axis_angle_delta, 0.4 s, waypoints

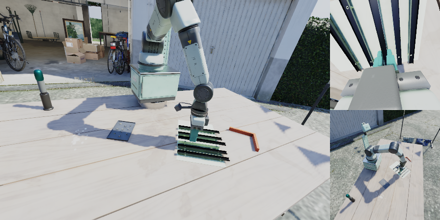R 454 12 42, 0 1 -100, 84 -54 0, 14. Camera 861 -373 451, -77 43 -47, 43 90 11

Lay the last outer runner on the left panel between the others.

position: 0.1 -0.1 -1.1; rotation: -0.02 -0.88 0.48 0.2; gripper: 1.0
